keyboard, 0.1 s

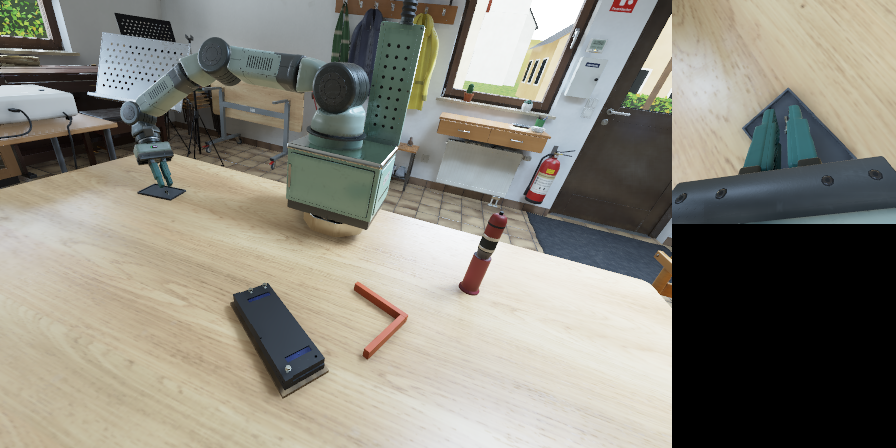R -487 417 898, 46 77 -45, -70 0 -71, 13. Camera 458, 6 49 87, 99 -12 0

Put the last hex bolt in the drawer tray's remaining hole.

> f4
